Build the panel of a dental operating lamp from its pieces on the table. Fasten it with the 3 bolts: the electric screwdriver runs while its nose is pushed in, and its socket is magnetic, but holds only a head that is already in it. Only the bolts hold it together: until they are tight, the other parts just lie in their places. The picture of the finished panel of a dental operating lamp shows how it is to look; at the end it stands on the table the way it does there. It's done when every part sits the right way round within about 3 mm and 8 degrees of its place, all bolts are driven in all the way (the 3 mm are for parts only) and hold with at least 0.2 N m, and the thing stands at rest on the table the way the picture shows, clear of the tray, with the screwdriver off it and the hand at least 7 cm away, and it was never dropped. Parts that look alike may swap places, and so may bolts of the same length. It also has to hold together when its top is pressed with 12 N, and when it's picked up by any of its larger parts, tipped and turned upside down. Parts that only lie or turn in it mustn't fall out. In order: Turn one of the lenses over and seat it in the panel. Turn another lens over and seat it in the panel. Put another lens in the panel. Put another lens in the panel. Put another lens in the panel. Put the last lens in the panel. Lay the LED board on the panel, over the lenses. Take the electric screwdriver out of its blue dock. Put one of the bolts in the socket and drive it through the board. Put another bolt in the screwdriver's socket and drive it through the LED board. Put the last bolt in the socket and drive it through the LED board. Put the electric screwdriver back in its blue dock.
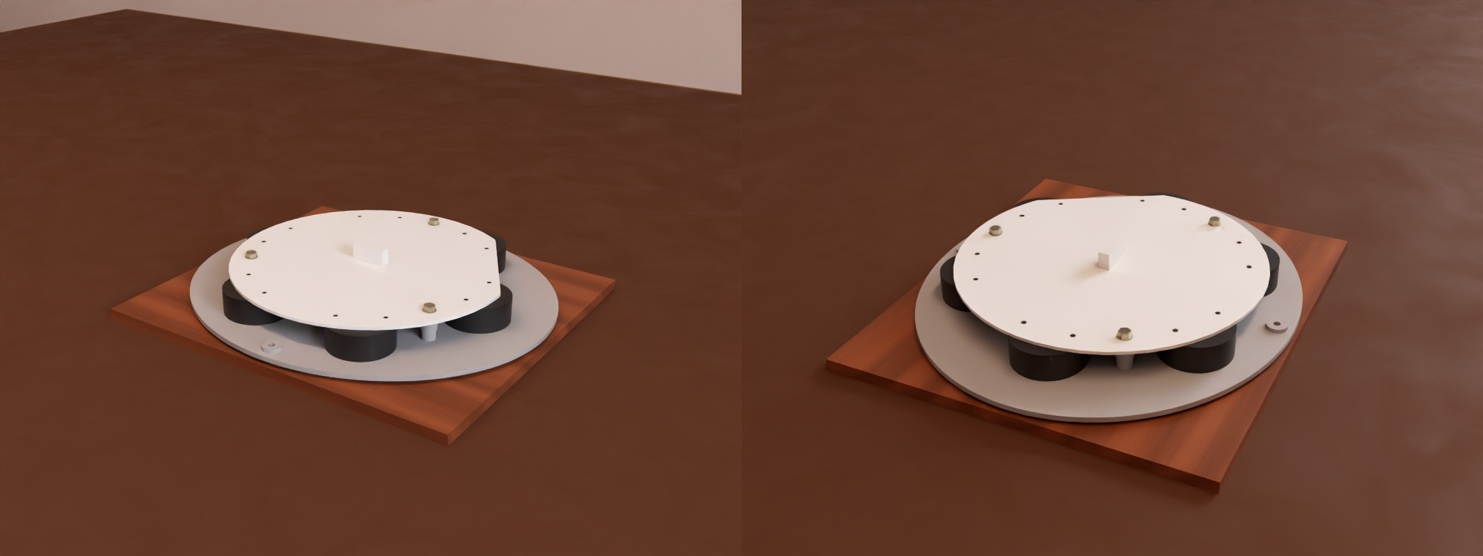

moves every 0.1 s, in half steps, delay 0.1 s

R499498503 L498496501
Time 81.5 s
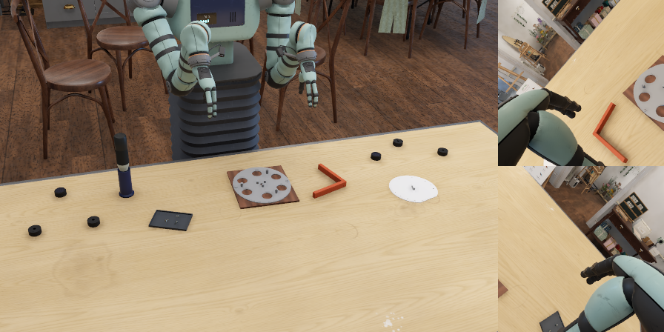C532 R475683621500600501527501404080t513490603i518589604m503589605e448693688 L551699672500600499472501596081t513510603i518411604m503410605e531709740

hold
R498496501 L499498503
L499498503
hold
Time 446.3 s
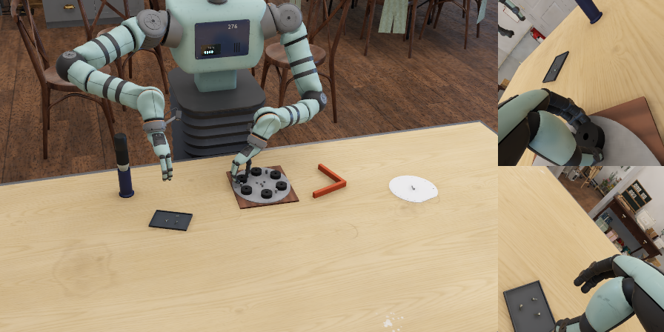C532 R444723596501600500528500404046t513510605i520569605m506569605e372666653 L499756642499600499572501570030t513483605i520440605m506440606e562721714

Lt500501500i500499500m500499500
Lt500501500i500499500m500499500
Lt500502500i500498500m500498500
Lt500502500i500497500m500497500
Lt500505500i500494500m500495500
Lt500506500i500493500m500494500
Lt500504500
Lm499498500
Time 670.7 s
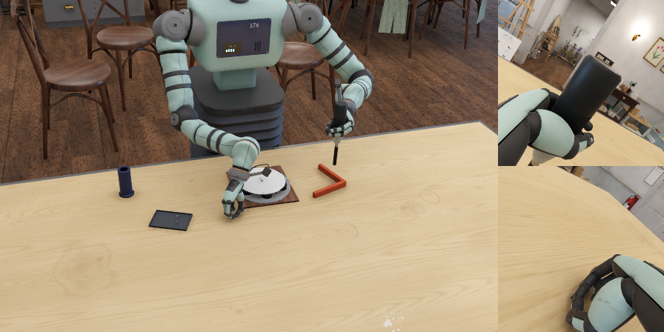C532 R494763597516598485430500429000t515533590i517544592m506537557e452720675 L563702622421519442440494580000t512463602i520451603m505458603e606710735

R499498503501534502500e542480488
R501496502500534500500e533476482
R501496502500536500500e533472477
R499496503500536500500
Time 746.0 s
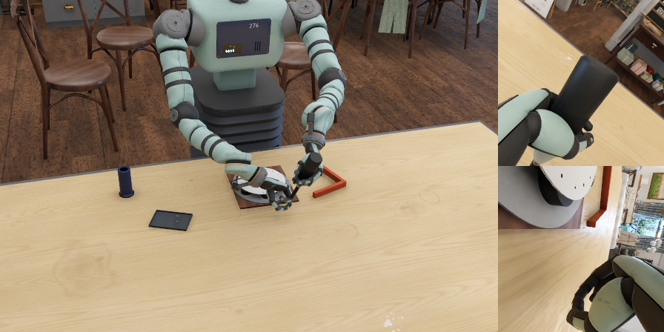C532 R533753594537569437586500551000t515533590i516543592m505536559e452712664 L535710569426535443434448554000t512463602i519451603m505458603e571687679

hold
hold
hold
hold
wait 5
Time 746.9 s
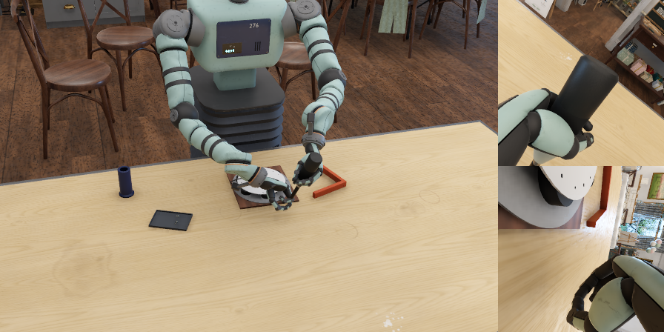C532 R533753594537569437586500551000t515533590i516543592m505536559e452712664 L535710569426535443434448554000t512463602i519451603m505458603e571687679

hold
hold
hold
hold
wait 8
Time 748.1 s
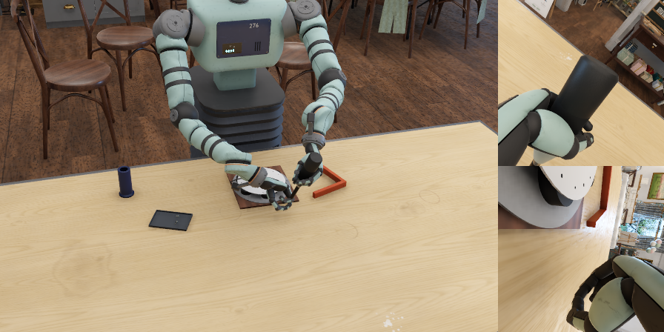C532 R533753594537569437586500551000t515533590i516543592m505536559e452712664 L535710569426535443434448554000t512463602i519451603m505458603e571687679

hold
hold
hold
hold
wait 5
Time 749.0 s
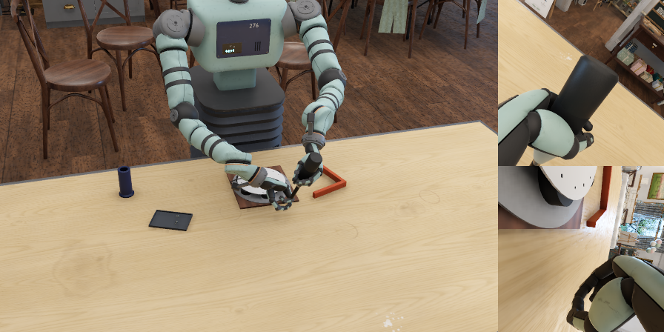C532 R533753594537569437586500551000t515533590i516543592m505536559e452712664 L535710569426535443434448554000t512463602i519451603m505458603e571687679

hold
hold
hold
hold
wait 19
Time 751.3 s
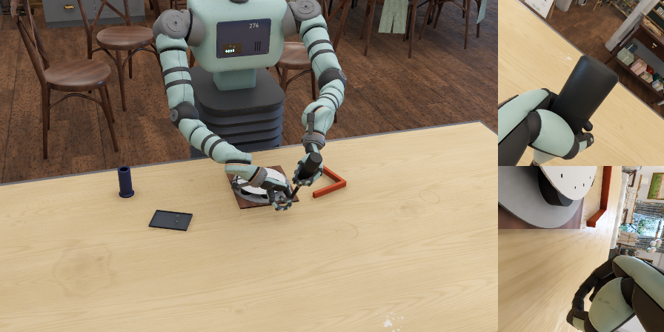C532 R533753594537569437586500551000t515533590i516543592m505536559e452712664 L535710569426535443434448554000t512463602i519451603m505458603e571687679

hold
hold
hold
hold
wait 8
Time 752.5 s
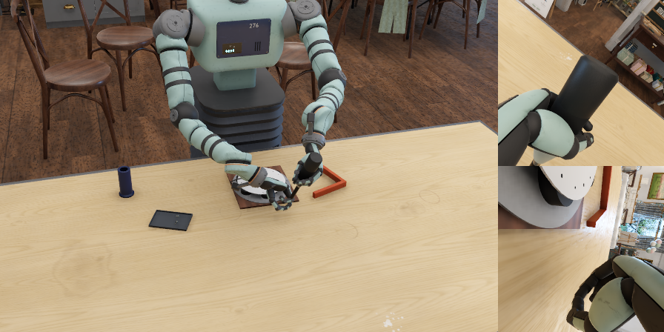C532 R533753594537569437586500551000t515533590i516543592m505536559e452712664 L535710569426535443434448554000t512463602i519451603m505458603e571687679

hold
R499494503 L499494506
R499486503 L497494514498502497500
R498478504 L494494525495504496500
R493472504503504498500e481492488 L487496543491508496500
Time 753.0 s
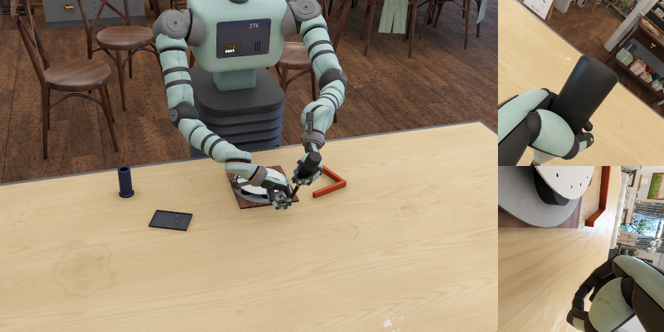C532 R533752593537569437586500551000t515533590i516543592m505536559e452712664 L535710571426535443434449555000t512463602i519451603m505458603e571688680

R487468506510510496500 L481498564487512494500
R476472508517516497500e469496491 L477496577481514493500
R468478508523520495500 L474496587480516491500
R463482509525522494500 L470498589480516491500
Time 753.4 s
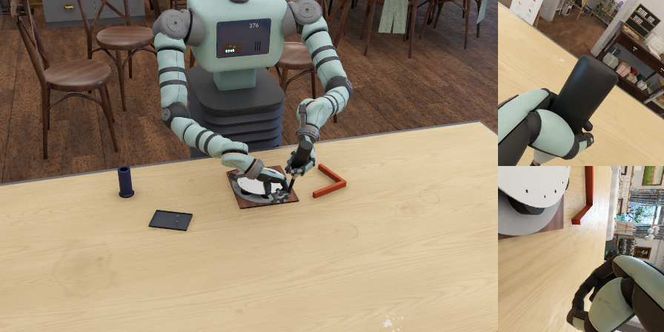C532 R529747594533574441590494543000t515533590i516543592m505536559e446711662 L531710585423532445437460566000t512463602i519451603m505458603e578699689

R460484508526522493500 L468500588481516493500m500505497e529544558
R460486508526524493500 L469500590481518493500t501493498m500506497
R459490506527526495500 L471502591484518493500m499510495
R461490510527524495500t500501499 L474504587484516493500
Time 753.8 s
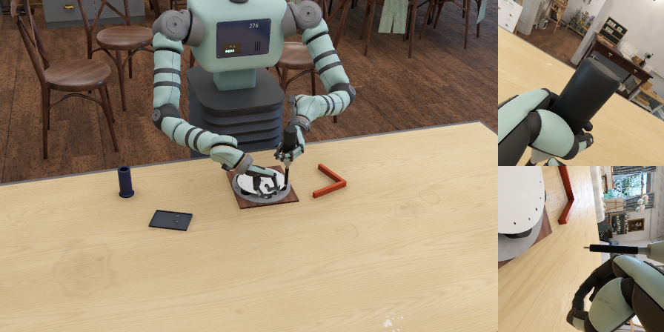C532 R520744596527583451596483524000t515533590i516542592m505536559e438713664 L524711604419529450443475578000t512464602i519451603m505457603e584710703

R463490513526524493500 L477510580484514493500t501491497e519524557
R467490518526524493500 L481516564485512495500m499506497
R471492525527524495500 L486524546490510495500i500503499
R476496529527524495500 L492528526
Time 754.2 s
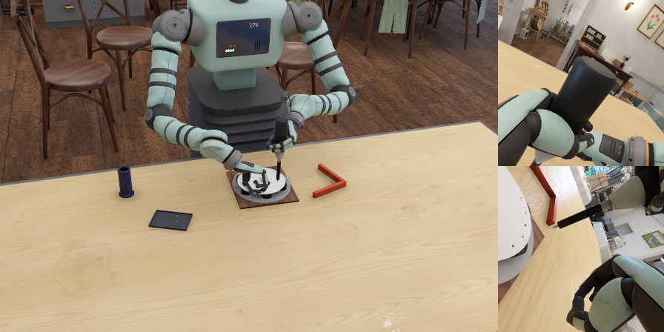C532 R512743600523591465597476501000t515534590i516542592m505536559e431715667 L519714620416528454449487585000t512464603i519451603m505458603e587717716

R479496531526524493500 L497526511497504499500
R482496535526524493500 L500520504m500505498
R483496537527524495500 L502512503
R485496537527524495500 L499504503
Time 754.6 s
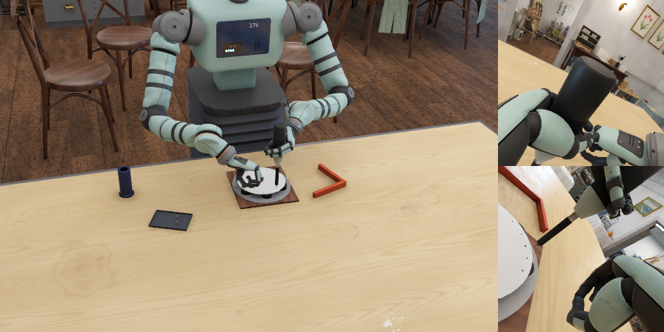C532 R507743607522596480594474477000t515534590i516542592m505536559e427718671 L519720622415527456452489587000t512464603i520452603m505458603e587719721

R488496538526524493500 L499498503m499507497
R494500539526524493500e501518528 Li499502500
R498502539527524495500
R506504536527524495500 Lm499506497
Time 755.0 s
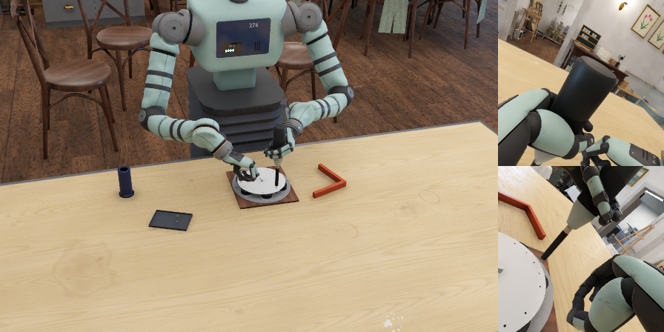C532 R505744615524597496586477455000t515534590i516542592m505536559e424721678 L519721622415527456452489587000t512464603i519452603m505458604e587719721

R512508535527524495500
R515510535527524495500 Lm500505497
R515508535526522493500 Li500503499m501504498
R515506535526524493500
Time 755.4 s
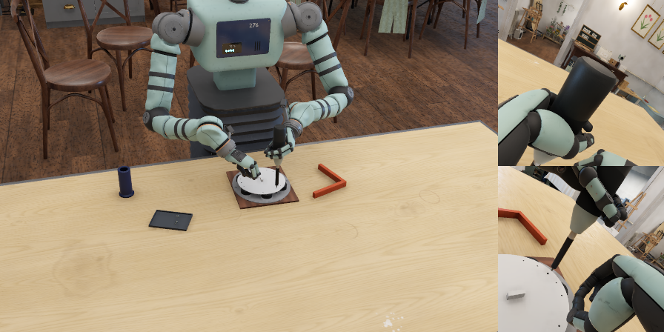C532 R508746624530595514574487434000t515534590i516542592m505536559e428725685 L519721622415527456452489587000t512464603i519451603m505458603e587719721

R515508535526524493500
R513512532523520495500 Li500502499m499506496
R511516529521518496500
R508522521515512498500
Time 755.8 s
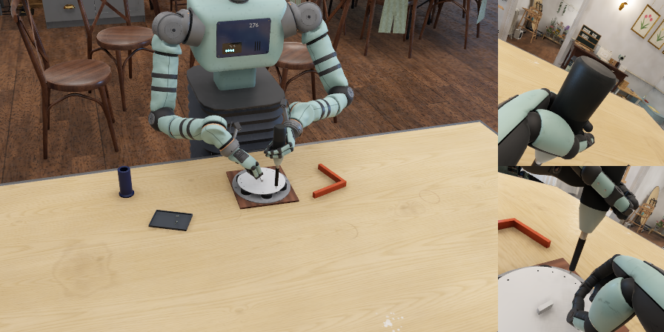C532 R511749631536590524562496422000t515534590i516542592m505536559e430728689 L519721622415527456452489587000t513464603i519452603m505458603e587719721

R504526514508508497500 Lm500505498
R501520506e496502505 Lm500504499
R499514503 Lt500490496m500504498
R499506503 Li500501500m499506497
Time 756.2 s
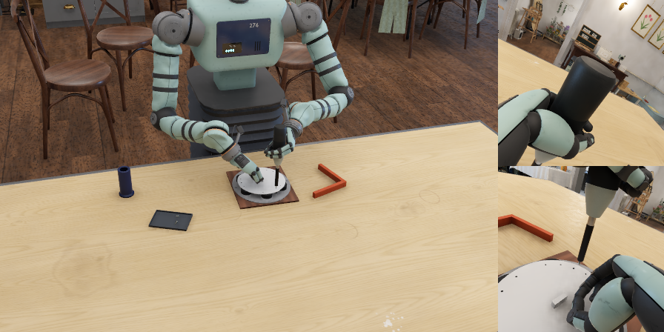C532 R512755633538588528558500419000t515534590i516542592m505536559e431729693 L519721622415527456452489587000t513464603i519452602m505458603e587719721

hold
Lt500491497
Lm500505497
hold
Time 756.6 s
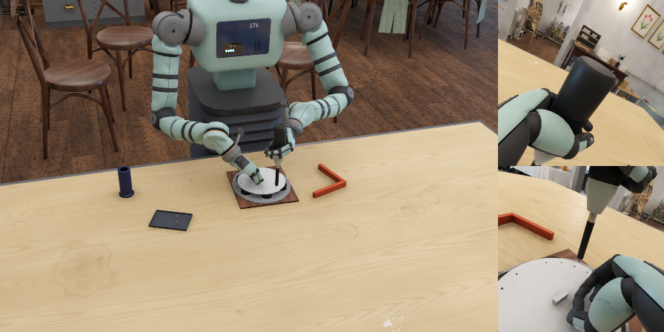C532 R512755633538588528558500419000t515534590i516542592m505536559e431729693 L519721622415527456452489587000t513463602i519451603m504458603e587719721

hold
hold
hold
hold
hold
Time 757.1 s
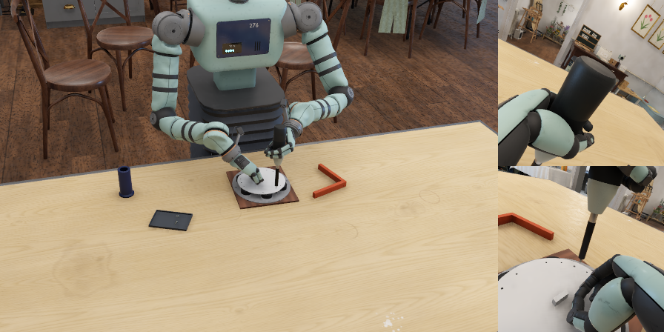C532 R512755633538588528558500419000t515534590i516542592m505536559e431729693 L519721622415527456452489587000t513464603i519451603m505458603e587719721

hold
hold
hold
hold
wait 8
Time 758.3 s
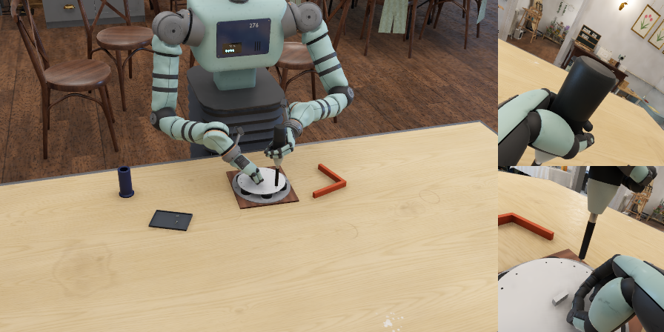C532 R512755633538588528558500419000t515534590i516542592m505536559e431729693 L519721622415527456452489587000t513464603i519451603m505458603e587719721

hold
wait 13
Lt500490496
hold
hold
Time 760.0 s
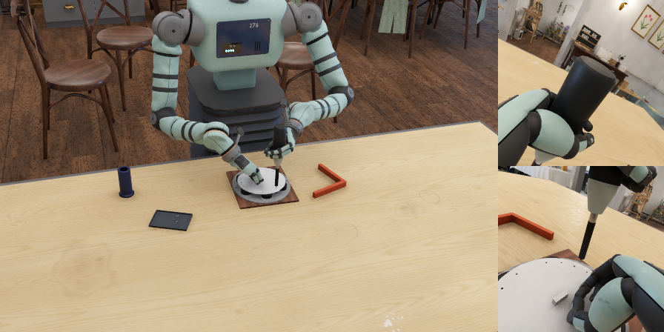C532 R512755633538588528558500419000t515534590i516542592m505536559e431729693 L519721622415527456452489587000t513463602i519451603m505458603e587719721

hold
Lt500491497
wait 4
Lm499505498
hold
hold
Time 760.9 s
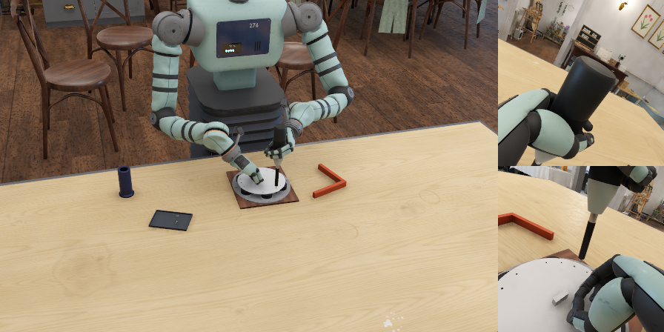C532 R512755633538588528558500419000t515534590i516542592m505536559e431729693 L519721622415527456452489587000t513463603i519451603m505458603e587719721

Lm500504498
hold
hold
hold
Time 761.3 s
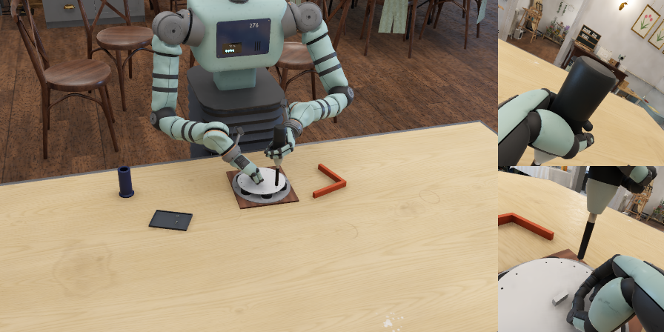C532 R512755633538588528558500419000t515534590i516542592m505536559e431729693 L519721622415527456452489587000t512463603i520451603m505458603e587719721

hold
hold
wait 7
Lm500505498
hold
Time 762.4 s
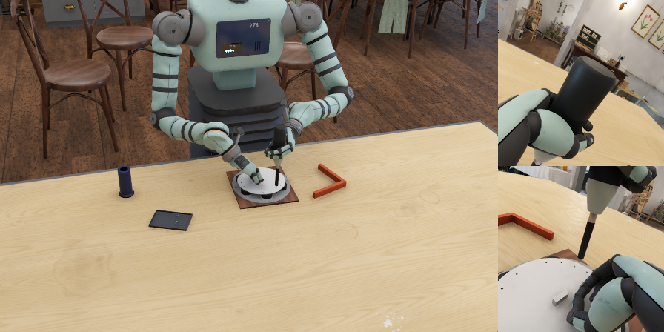C532 R512755633538588528558500419000t515534590i516542592m505536559e431729693 L519721622415527456452489587000t512463603i520451603m505458603e587719721

hold
hold
hold
hold
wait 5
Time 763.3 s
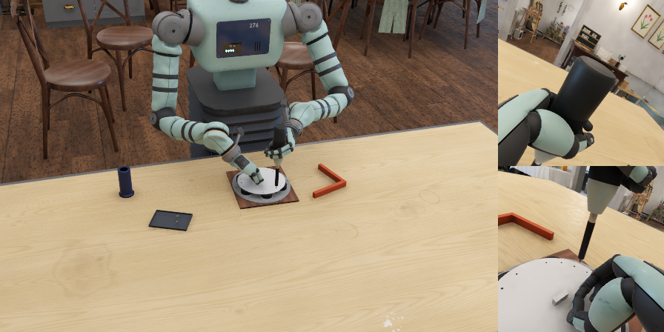C532 R512755633538588528558500419000t515534590i516542592m505536559e431729693 L519721622415527456452489587000t512463603i520451603m505458603e587719721

hold
Li500501500
hold
Lm500506497
hold
Lm499506497
hold
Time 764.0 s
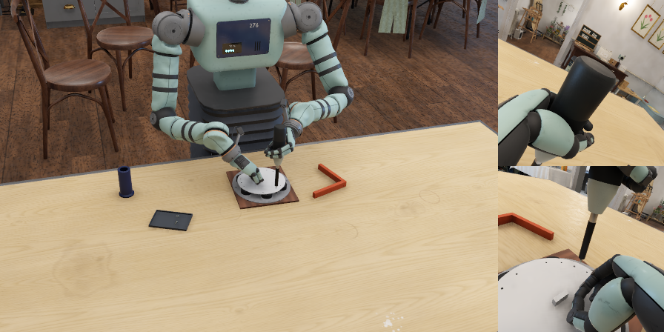C532 R512755633538588528558500419000t515534590i516542592m505536559e431729693 L519721622415527456452489587000t513464603i520451603m506458603e587719721

hold
Lm500504498
hold
hold
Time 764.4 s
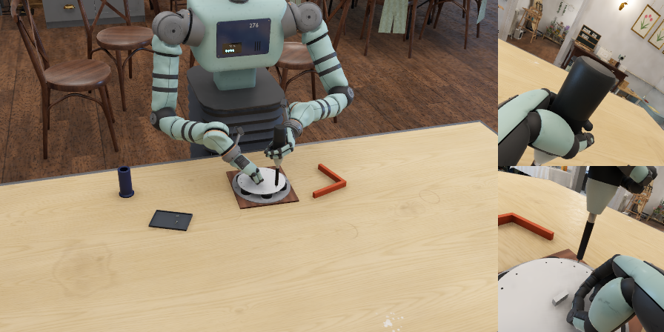C532 R512755633538588528558500419000t515534590i516542592m505536559e431729693 L519721622415527456452489587000t513463603i520451603m504458603e587719721

hold
Lm500505497
hold
hold
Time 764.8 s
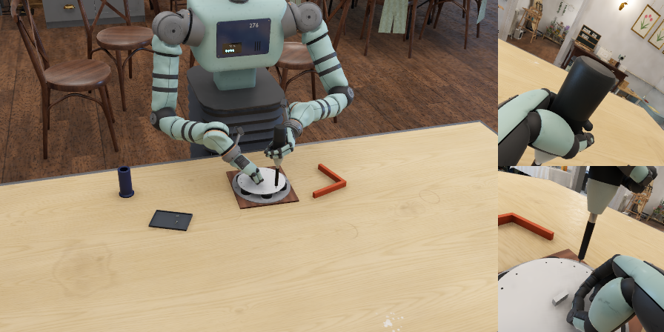C532 R512755633538588528558500419000t515534590i516542592m505536559e431729693 L519721622415527456452489587000t513463603i520451603m505458603e587719721

hold
hold
hold
hold
Lt500490496
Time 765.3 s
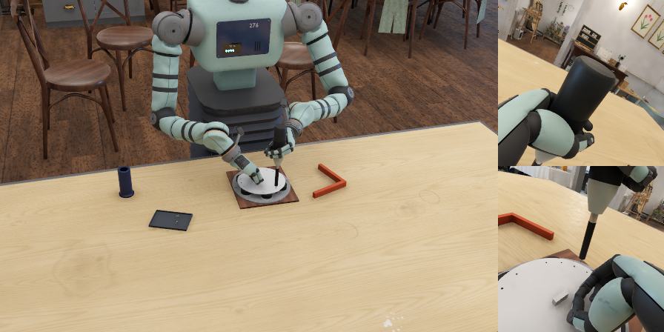C532 R512755633538588528558500419000t515534590i516542592m505536559e431729693 L519721622415527456452489587000t513463603i520451603m506458603e587719721

hold
hold
hold
hold
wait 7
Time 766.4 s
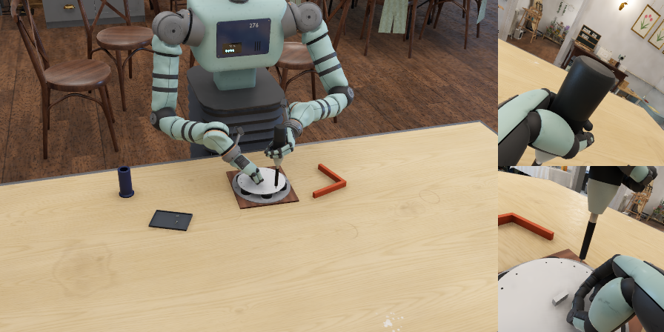C532 R512755633538588527558500419000t515534590i516542592m505536559e431729693 L519721622415527456452489587000t513463602i520451603m506458603e587719721

hold
hold
hold
hold
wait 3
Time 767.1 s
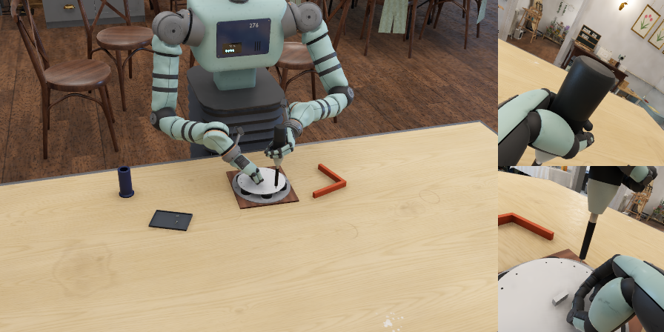C532 R512755633538588528558500419000t515534590i516542592m505536559e431729693 L519721622415527456452489587000t513463602i520451603m506458603e587719721

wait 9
Li500502499
hold
hold
hold
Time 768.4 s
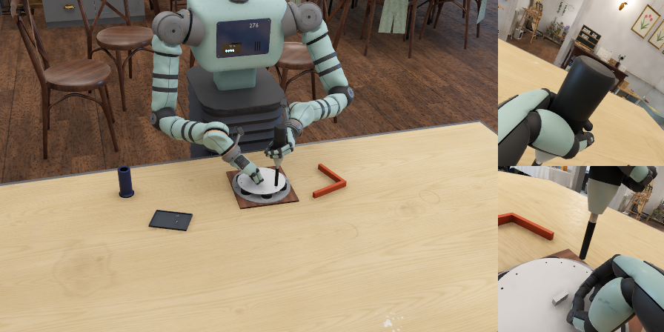C532 R512755633538588528558500419000t515534590i516542592m505536559e431729693 L519721622415527456452489587000t513463602i520451603m506458603e587719721

hold
hold
hold
hold
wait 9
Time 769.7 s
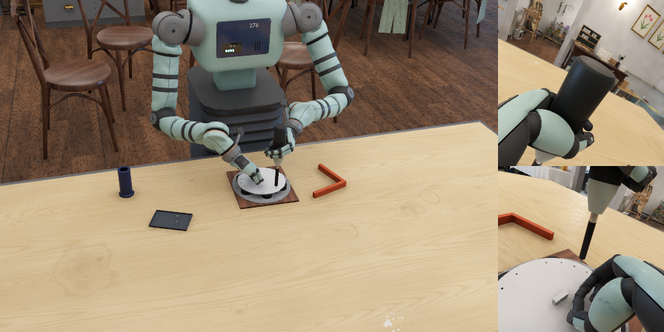C532 R512755633538588528558500419000t515534590i516542592m505536559e431729693 L519721622415527456452489587000t513463602i520451603m506458603e587719721

hold
hold
hold
hold
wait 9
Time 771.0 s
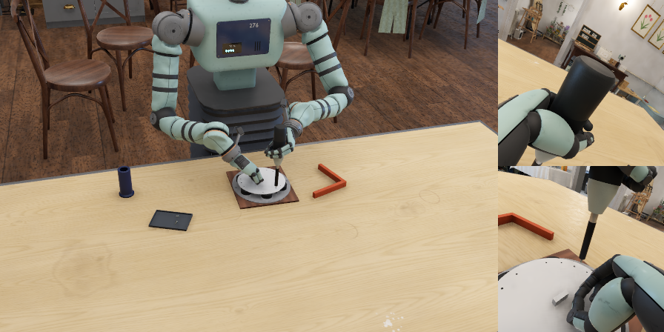C532 R512755633538588528558500419000t515534590i516542592m505536559e431729693 L519721622415527456452489587000t513463602i520451603m506458603e587719721

hold
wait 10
Lm499506498
hold
Li500501500
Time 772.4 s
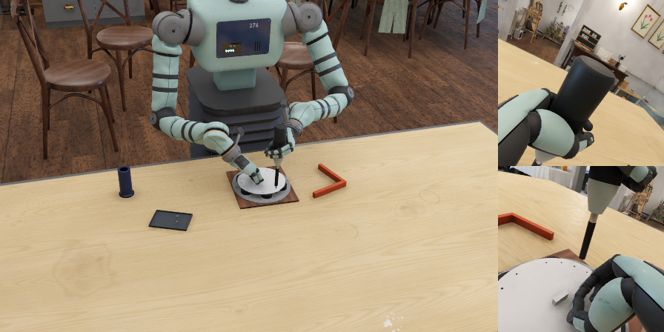C532 R512755633538588528558500419000t515534590i516542592m505536559e431729693 L519721622415527456452489587000t513463602i520451603m505458603e587719721

hold
hold
Lm499505497
hold
hold
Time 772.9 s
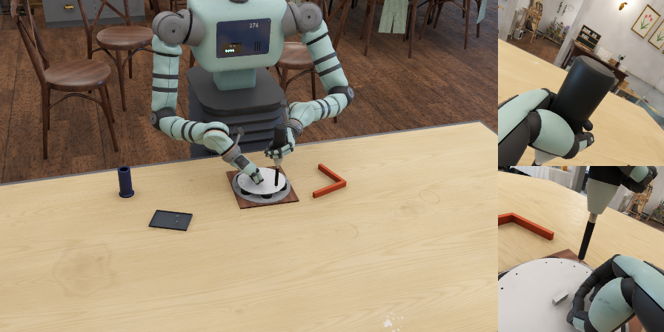C532 R512755633538588528558500419000t515534590i516542592m505536559e431729693 L519721622415527456452489587000t513463602i520451603m505458603e587719721

Lm500504498
hold
hold
hold
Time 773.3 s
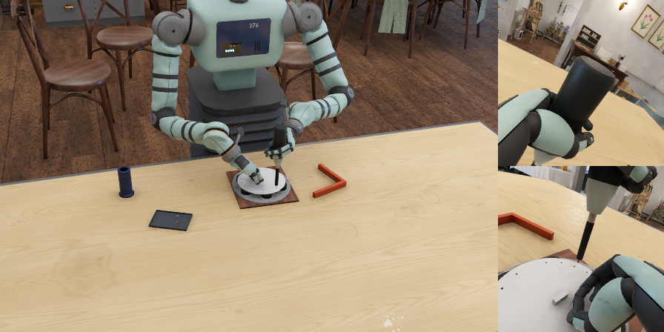C532 R512755633538588528558500419000t515534590i516542592m505536559e431729693 L519721622415527456452489587000t513463602i520451603m504458603e587719721

Lt499491497
hold
hold
hold
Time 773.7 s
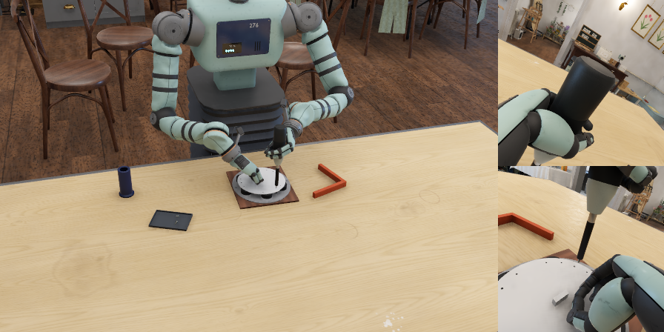C532 R512755633538588528558500419000t515534590i516542592m505536559e431729693 L519721622415527456452489587000t512463603i520451603m504458603e587719721

hold
hold
hold
hold
hold
Lt500490496
hold
hold
Lt500491497
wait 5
Lt500490496
hold
hold
Li499502500
Lt500491497
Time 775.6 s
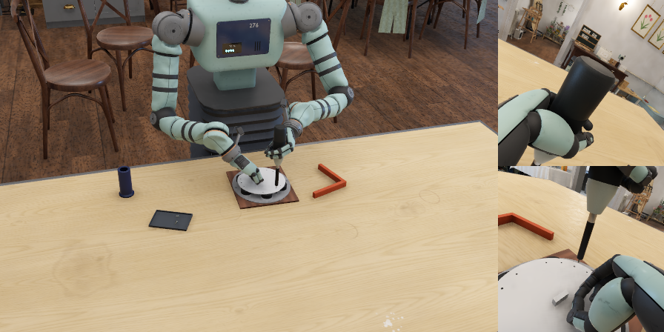C532 R512755633538588528558500419000t515534590i516542592m505536559e431729693 L519721622415527456452489587000t512463602i520450603m504458603e587719721

hold
Li500503499
hold
hold
Lt500490496
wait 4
Lt500491497
hold
hold
hold
Lt500490496
hold
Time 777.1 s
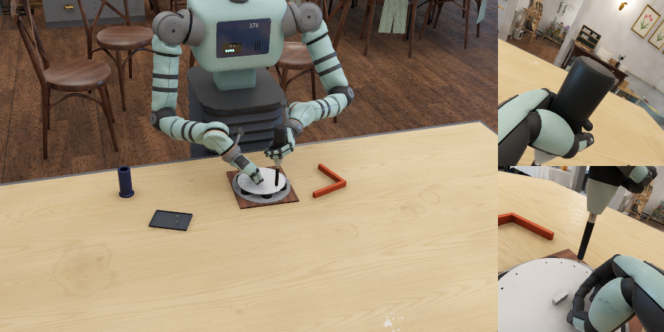C532 R512755633538588528558500419000t515534590i516542592m505536559e431729693 L519721622415527456452489587000t512463603i520451603m504458603e587719721

hold
hold
hold
hold
hold
Lt500491497
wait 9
L499496503502500499500
L498498501505500497500m500504499
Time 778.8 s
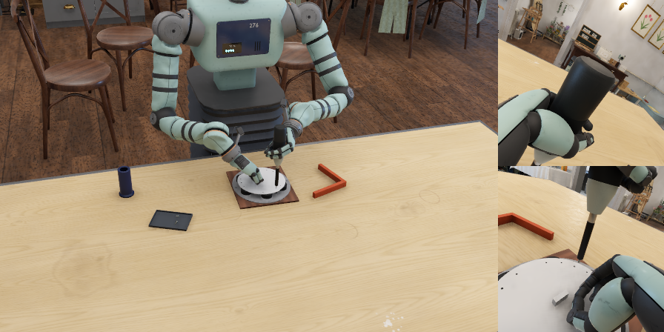C532 R512755633538588528558500419000t515534590i516542592m505536559e431729693 L519721622415527456452489587000t512463603i520451603m504458603e587719721

L497500499507500496500
L497498499507500496500m500504498
L497496502504500495500
L498496504502500496500
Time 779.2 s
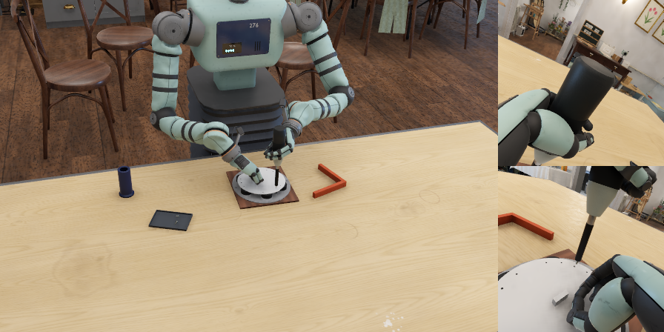C532 R512755633538588528558500419000t515534590i516542592m505536559e431729693 L518722622415531457451486586000t512463603i520451603m504458604e587718719

L499496503
Lt501490496
hold
hold
